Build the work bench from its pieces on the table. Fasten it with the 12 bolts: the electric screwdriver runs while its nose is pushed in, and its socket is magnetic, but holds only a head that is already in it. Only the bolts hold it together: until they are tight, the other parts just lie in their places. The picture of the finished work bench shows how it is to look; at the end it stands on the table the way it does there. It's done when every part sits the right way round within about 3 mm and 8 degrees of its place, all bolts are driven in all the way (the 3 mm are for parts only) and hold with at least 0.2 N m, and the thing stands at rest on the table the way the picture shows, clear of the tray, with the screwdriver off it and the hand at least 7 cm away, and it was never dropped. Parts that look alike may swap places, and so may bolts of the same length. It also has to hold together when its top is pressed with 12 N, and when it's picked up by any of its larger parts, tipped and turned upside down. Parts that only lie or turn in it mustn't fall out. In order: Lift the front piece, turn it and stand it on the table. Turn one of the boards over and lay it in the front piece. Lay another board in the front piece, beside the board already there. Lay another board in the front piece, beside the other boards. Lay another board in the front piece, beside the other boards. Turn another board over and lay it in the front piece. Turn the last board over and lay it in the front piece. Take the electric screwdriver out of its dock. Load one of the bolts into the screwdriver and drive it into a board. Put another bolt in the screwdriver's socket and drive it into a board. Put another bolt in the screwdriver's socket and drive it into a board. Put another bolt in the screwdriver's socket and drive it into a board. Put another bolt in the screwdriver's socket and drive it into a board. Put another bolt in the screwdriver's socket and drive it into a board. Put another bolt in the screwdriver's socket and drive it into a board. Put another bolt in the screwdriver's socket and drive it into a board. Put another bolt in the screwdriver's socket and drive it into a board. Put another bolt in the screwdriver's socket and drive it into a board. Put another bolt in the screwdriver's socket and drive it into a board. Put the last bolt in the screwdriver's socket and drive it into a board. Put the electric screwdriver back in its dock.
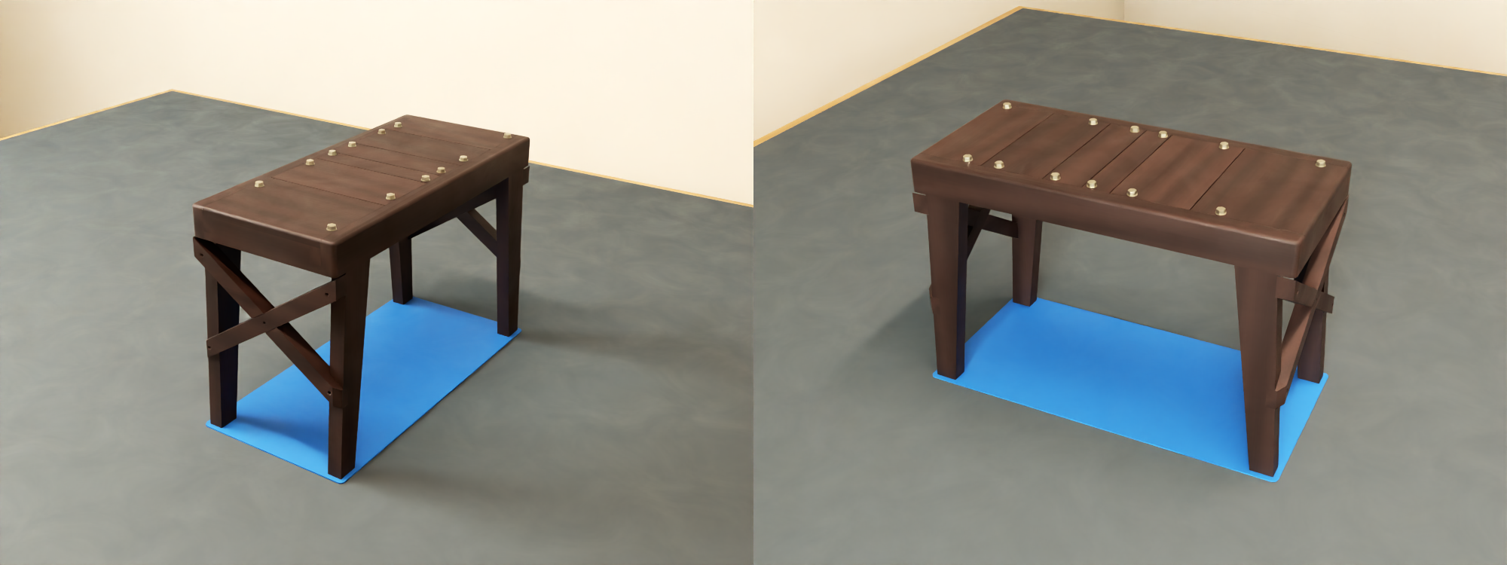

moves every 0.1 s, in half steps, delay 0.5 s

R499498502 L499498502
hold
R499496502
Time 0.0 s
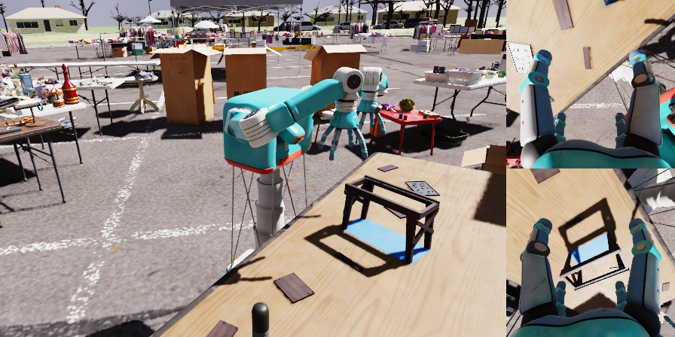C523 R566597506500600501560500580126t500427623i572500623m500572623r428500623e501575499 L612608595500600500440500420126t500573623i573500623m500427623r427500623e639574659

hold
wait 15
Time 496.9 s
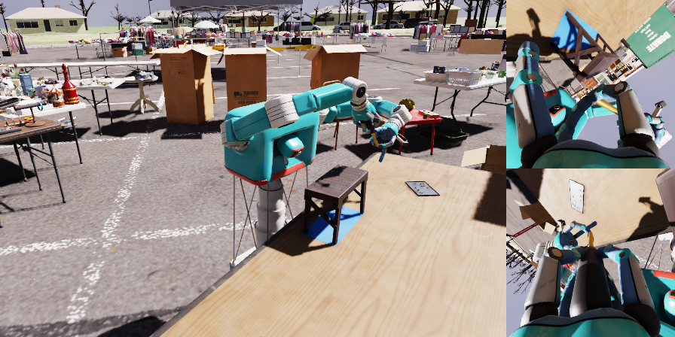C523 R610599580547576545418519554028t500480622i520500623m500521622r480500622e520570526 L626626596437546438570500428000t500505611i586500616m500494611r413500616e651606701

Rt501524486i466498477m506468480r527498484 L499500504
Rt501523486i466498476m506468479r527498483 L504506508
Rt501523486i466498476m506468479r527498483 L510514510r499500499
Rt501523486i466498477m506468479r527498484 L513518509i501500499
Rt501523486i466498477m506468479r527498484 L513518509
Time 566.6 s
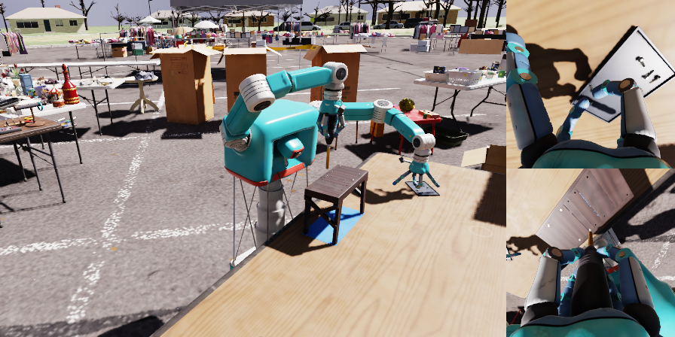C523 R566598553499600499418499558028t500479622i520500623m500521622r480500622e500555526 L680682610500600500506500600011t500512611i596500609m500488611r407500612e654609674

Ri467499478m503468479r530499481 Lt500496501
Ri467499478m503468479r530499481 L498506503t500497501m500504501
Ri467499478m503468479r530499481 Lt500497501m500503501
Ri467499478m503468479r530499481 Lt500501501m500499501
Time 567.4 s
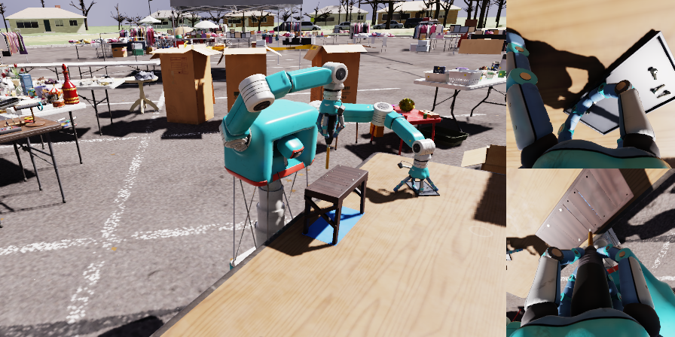C523 R566598553499600499418499558028t500479622i520500623m500521622r480500622e500555526 L681686609500600500500500600000t500506610i596500609m500494610r407500611e654611674

R499494502i467499478m503468479r530499481 L498496503r503500503
Ri467499478m503468479r530499481 L498492503t500497499i495500504m500505498r505500504
Ri467499478m503468479r530499481 L499486502i495500504m500505497
Ri467499478m503468479r530499481 L499480502t500496498i495500504m500506496
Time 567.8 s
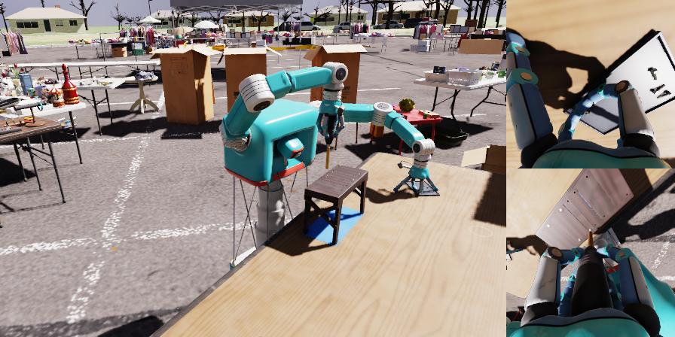C523 R566598553499600499418499558028t500479622i520500623m500521622r480500622e500555526 L681686609500600500500500600000t500506609i594500610m500494609r407500611e654611674

Ri467499478m503468479r530499481 L497480500t500495497i497500502m500507495r505500503
Ri467499478m503468479r530499481 L497482500i499500501m500508494r505500503
Ri467499478m503468479r530499481 L499484502t500494496m500510493r506500503
Ri467499478m503468479r530499481 Lr506500503
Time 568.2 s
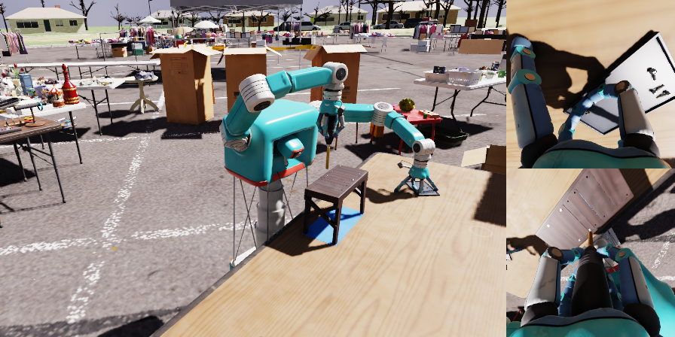C523 R566598553498600499418499558028t500479622i520500623m500521622r480500622e500555526 L681686610500600500500500600000t500506610i589500614m500494610r409500613e654610674

Ri467499478m503468479r530499481 L499494502i500500499r506500503
Ri467499478m503468479r530499481 Lm500510492r505500503
Ri467499478m503468479r530499481 Li499500500r504500502
Ri467499478m503468479r530499481 Lr504500502
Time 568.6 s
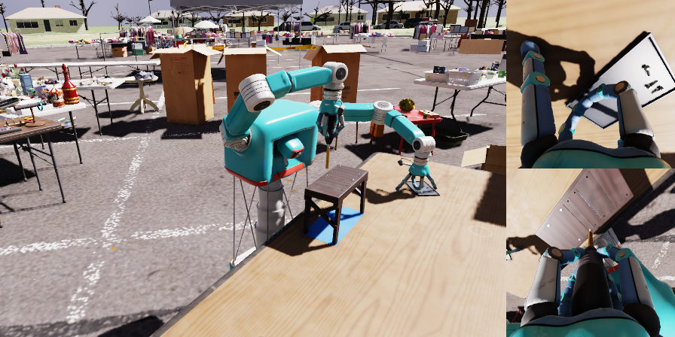C523 R566598553499600499418499558028t500479622i520500623m500521622r480500622e500555526 L681682610500600500500500600000t500505610i585500618m500494610r415500617e654609674

Ri467499478m503468479r530499481 Lt500496496m500508493
Ri467499478m503468479r530499481 Lt500496497m500507495
Ri467499478m503468479r530499481 Lt500497498m500506496
Ri467499478m503468479r530499481 Lm500505496
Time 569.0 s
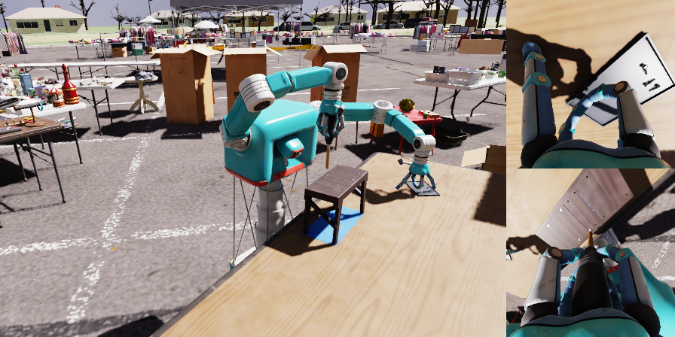C523 R566598553499600499418499558028t500479622i520500623m500521622r480500622e500555526 L681682610500600500500500600000t500505610i583500619m500495611r421500620e654608674

Ri467499478m503468479r530499481 Lt500498498i505500497r498500499
Ri467499478m503468479r530499481 Li506500496m500504497r497500499
Ri467499478m503468479r530499481 Li506500496r496500498
R499494502i467499478m503468479r530499481 L499496502t500498499i505500496r496500498
R505492504502500497500i467499478m503468479r530499481 L499492502m500503498r496500498
R513488509506500492500i467499478m503468479r530499481 L497486500500502500500i505500497
R524482515511500488500i467499478m503468479r530499481 L493476500500508500500r497500499
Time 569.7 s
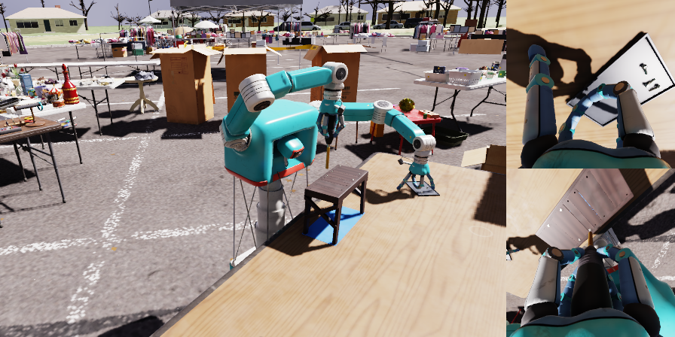C523 R566598553499600499418499558028t500479622i520500623m500521622r480500622e500555526 L681682610500600500500500600000t500505610i582500620m500495611r424500621e654608674

R535478520517500483500i467499478m503468479r530499481 L485468497500516500500r498500499
R550472526523500475500i467499478m503468479r530499481 L476462495499526502500i503500498
R561466532528500468500i467499478m503468479r530499481 L469456495497536500500r499500499
R567464537532502466500i467499478m503468479r530499481 L461450492496548502500
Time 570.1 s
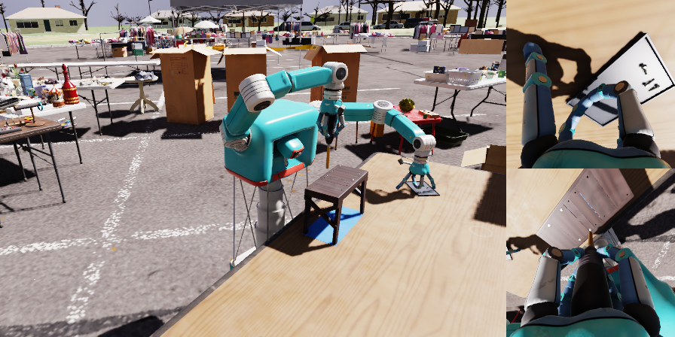C523 R567597554500600500419500558028t500479622i520500623m500521622r480500622e500555526 L681681610500600500500500600000t500506611i584500618m500495611r419500619e654608675

R567464537532502466500i467499478m503468479r530499481 L455450490495556504500
R566470535529500467500i467499478m503468479r530499481 L453452490493558502500
R562478537526500472500i467499478m503468479r530499481 L453454490492558504500
R556492538521500478500i467499478m503468479r530499481 L451456492490556507500
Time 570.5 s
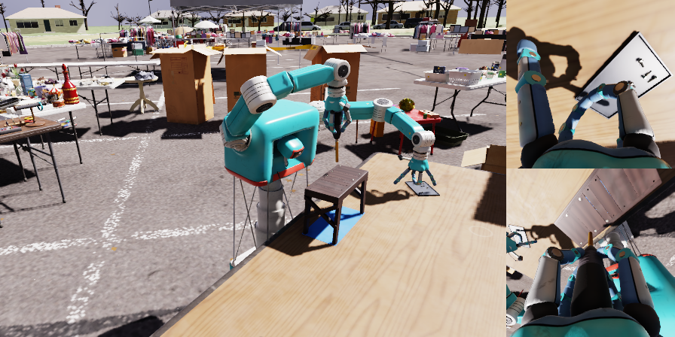C523 R576593559515598515419504558028t500479622i520500623m500521622r480500622e503558525 L677675609499600500516501599000t500505611i589500615m500495611r417500618e654604676

R550504536515500483500i467499478m503468479r530499481e525514503 L454456491485556507500
R541516532510500490500i467499478m503468479r530499481 L456456493483556507500
R532522531505500494500i467499478m503468479r530499481 L454456491480556507500
R524524525i467499478m503468479r530499481 L454456491477554508500e498490520
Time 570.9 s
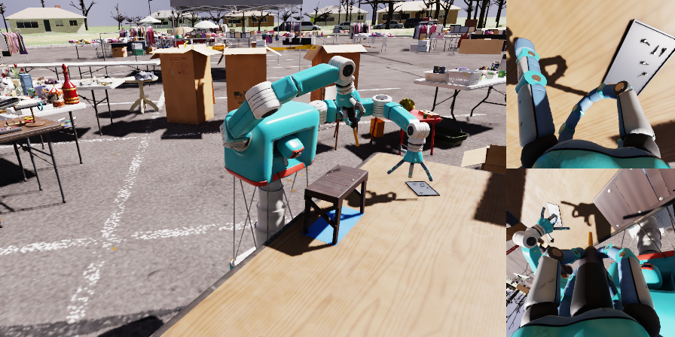C523 R592587567537585536421509560028t500479622i520500623m500521622r480500622e508562524 L668665606497600496554505584000t500505611i589500614m500495611r416500617e654600679

R517518520i467499478m503468479r530499481 L454458491474554508500
R512510514i467499478m503468479r530499481 L456458493470552508500m500503497
R507504510i467499478m503468479r530499481 L458458494467552508500t500499499
Ri467499478m503468479r530499481 L458458494464550509500
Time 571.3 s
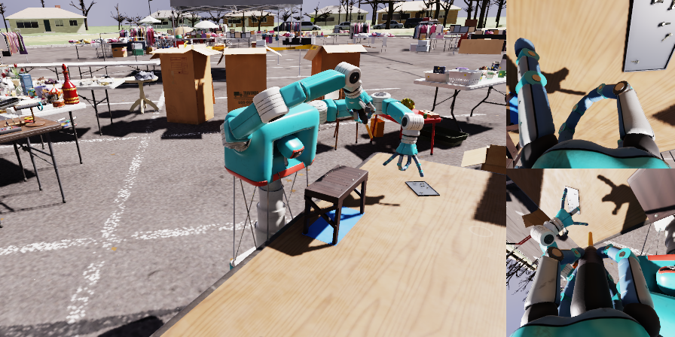C523 R602589575545577545422511561028t500479622i520500623m500521622r480500622e514566525 L658655604488599488583516553000t500505611i589500614m500495611r416500617e654598683

R499498502i467499478m503468479r530499481 L458460494463546507500
Ri467499478m503468479r530499481 L459462495458544507500
Ri467499478m503468479r530499481 L459462495455542507500
Ri467499478m503468479r530499481 L460464493454538506500
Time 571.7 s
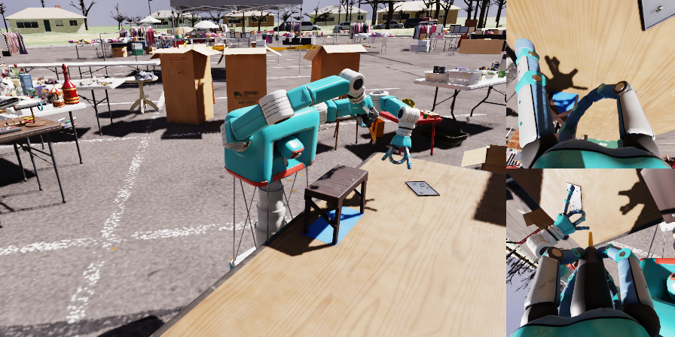C523 R607593578546577545422511561028t500479622i520500623m500521622r480500622e517567527 L648647601476594474595528512000t500505611i589500614m500495611r416500617e653597688

Ri467499478m503468479r530499481 L463464493452536505500
Ri467499478m503468479r530499481 L465466494449532505500
Ri467499478m503468479r530499481 L468468494449528505500m500503498
Ri467499478m503468479r530499481 L471472496458524504500
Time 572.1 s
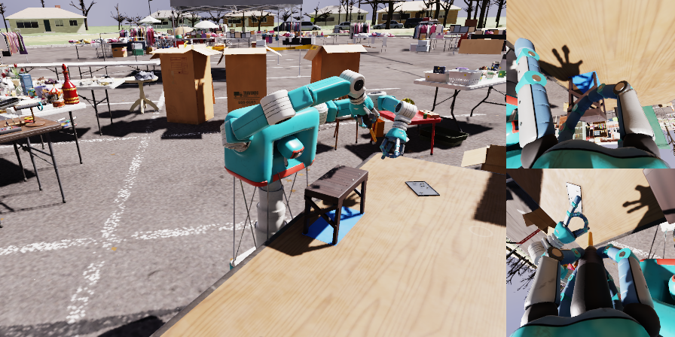C523 R607594579546577545422511561028t500479622i520500623m500521622r480500622e517567527 L639638599460582459591529470000t500505610i589500614m500495610r416500617e653600694

Ri467499478m503468479r530499481 L476476495466518502500
Ri467499478m503468479r530499481 L484482498476512502500
Ri467499478m503468479r530499481 L490488500483506503500
Ri467499478m503468479r530499481
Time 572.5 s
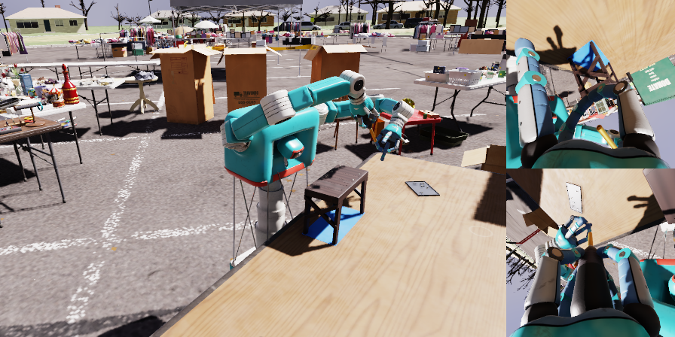C523 R607594579546577545422511561028t500479622i520500623m500521622r480500622e517567527 L631631597445563445578515440000t500505610i589500614m500495610r416500617e652605699

Ri467499478m503468479r530499481
Ri467499478m503468479r530499481 L497496500
Ri467499478m503468479r530499481
Ri467499478m503468479r530499481
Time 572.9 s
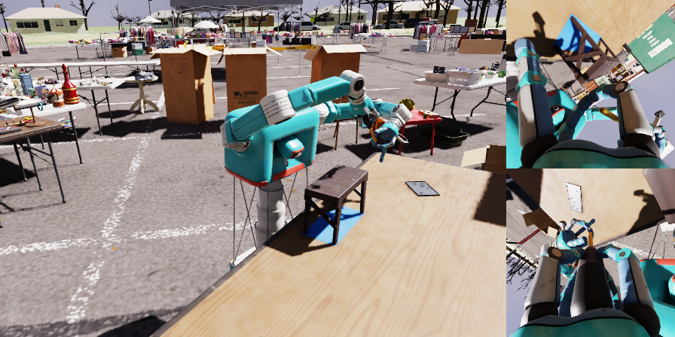C523 R607594579546577545422511561028t500479622i520500623m500521622r480500622e517567527 L626627596437548439570501429000t500505610i589500614m500495610r416500617e651610700

Ri467499478m503468479r530499481
Ri467499478m503468479r530499481
Ri467499478m503468479r530499481
Ri467499478m503468479r530499481
Ri467499478m503468479r530499481
Ri467499478m503468479r530499481
Ri467499478m503468479r530499481
Ri467499478m503468479r530499481
R499496502498498499500i467499478m503468479r530499481
R502502501490486490500i467499478m503468479r530499481
R506508502481470481500i467499478m503468479r530499481
R506510505476462478500i467499478m503468479r530499481
R508510506476462478500i467499478m503468479r530499481
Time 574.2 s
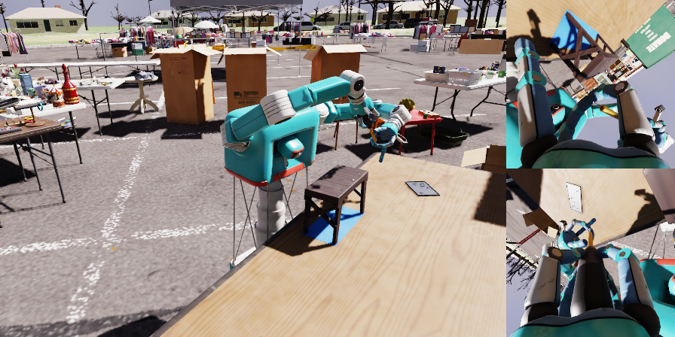C523 R607594579546577545422511561028t500479622i520500623m500521622r480500622e517567527 L626626595437547438570500429000t500505610i589500614m500495610r416500617e651610700

R505508506485476487500i467499478m503468479r530499481 L499494502
R504504505495492494500i467499478m503468479r530499481
R502500504i467499478m503468479r530499481
R499498504i467499478m503468479r530499481
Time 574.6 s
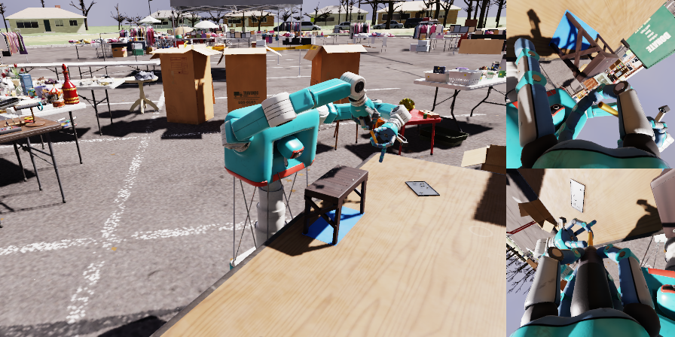C523 R608596579547576544414527544028t500479622i520500623m500521622r480500622e519570526 L626626595437547438570500429000t500505610i589500614m500495610r416500617e651610700

R499498504i467499478m503468479r530499481
Ri467499478m503468479r530499481 Lt500498499
R499496502i467499478m503468479r530499481
Ri467499478m503468479r530499481
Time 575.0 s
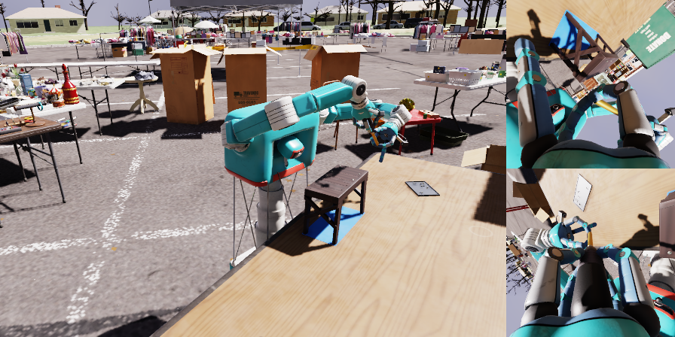C523 R610598580547576544412535532028t500479622i520500623m500521622r480500622e520572526 L626626595437547438570500429000t500506610i589500614m500494610r416500617e651610700

R500494503i467499478m503468479r530499481
Ri467499478m503468479r530499481
R499492504i467499478m503468479r530499481
Ri467499478m503468479r530499481
Ri467499478m503468479r530499481
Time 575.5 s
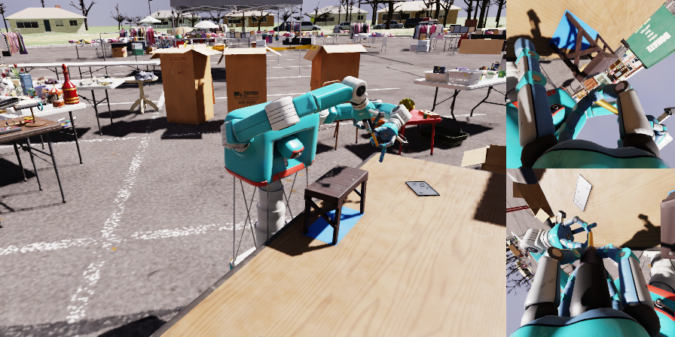C523 R610599580547576544412535533028t500479622i520500623m500521622r480500622e520572526 L626626595437547438570500429000t500506611i589500614m500494611r416500617e651610700

Ri467499478m503468479r530499481
Ri467499478m503468479r530499481
R499496502i467499478m503468479r530499481
Ri467499478m503468479r530499481
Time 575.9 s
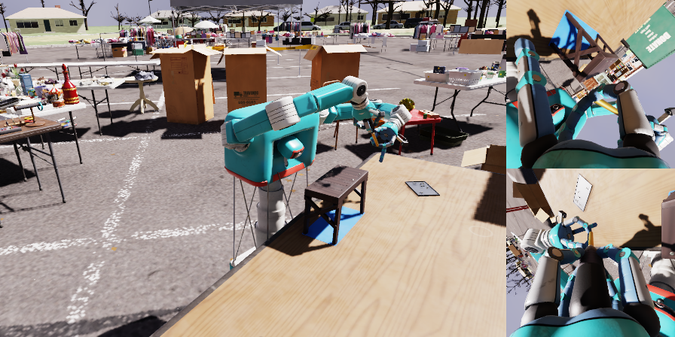C523 R610599580547576544412535533028t500479622i520500623m500521622r480500622e521572527 L626626596437547438570500429000t500506611i589500614m500494611r416500617e651610700

R499498502i467499478m503468479r530499481
Ri467499478m503468479r530499481
Ri467499478m503468479r530499481
Ri467499478m503468479r530499481
Ri467499478m503468479r530499481
Ri467499478m503468479r530499481
Ri467499478m503468479r530499481
Ri467499478m503468479r530499481 Li501500499m500502499r499500499
Ri467499478m503468479r530499481 Lr498500499
Ri467499478m503468479r530499481 Li502500498r497500498
